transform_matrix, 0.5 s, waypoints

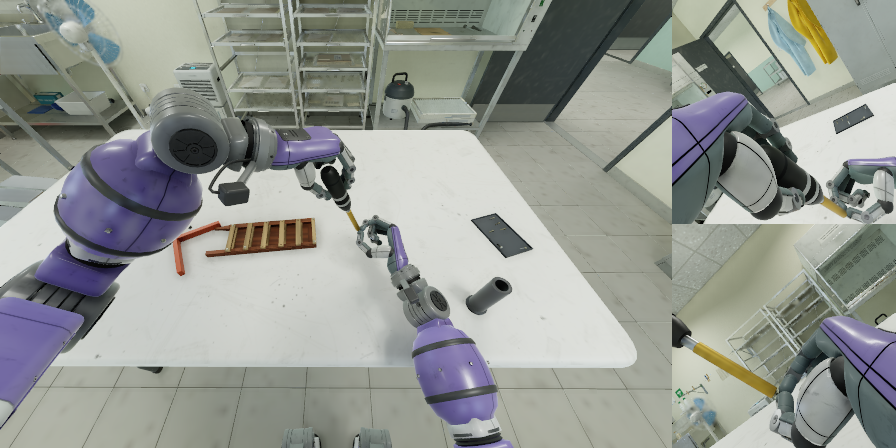R 501 -52 887, 47 88 -6, 83 -42 37, 0, tips 18 38 106, 19 51 107, 7 43 70, -10 41 62. L 467 -1 1050, 20 -35 -92, -44 80 -40, 22, tips 15 -24 125, 24 -62 125, 6 -61 126, -10 -43 56. Base. Head 0 50. Camera 164 0 1308, 64 0 -77, 0 -100 0
right matrix: -0.300 0.831 0.468 0.501 0.222 -0.417 0.882 -0.052 0.928 0.368 -0.060 0.887; gripper: 0.000; thumb: 0.018 0.038 0.106; index: 0.019 0.051 0.107; middle: 0.007 0.043 0.070; ring: -0.010 0.041 0.062
left matrix: -0.875 -0.441 0.201 0.467 -0.485 0.803 -0.347 -0.001 -0.009 -0.401 -0.916 1.050; gripper: 0.022; thumb: 0.015 -0.024 0.125; index: 0.024 -0.062 0.125; middle: 0.006 -0.061 0.126; ring: -0.010 -0.043 0.056
base: 0.000 0.000 0.000
head: 0.000 0.873

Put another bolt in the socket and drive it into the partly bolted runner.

right matrix: -0.328 0.834 0.443 0.501 0.116 -0.430 0.896 -0.050 0.938 0.345 0.044 0.888; thumb: 0.018 0.039 0.106; index: 0.020 0.050 0.107
left matrix: -0.875 -0.441 0.201 0.467 -0.484 0.803 -0.347 -0.002 -0.009 -0.402 -0.916 1.051; gripper: 0.007; thumb: 0.016 -0.047 0.118; index: 0.022 -0.052 0.122; middle: 0.006 -0.049 0.120
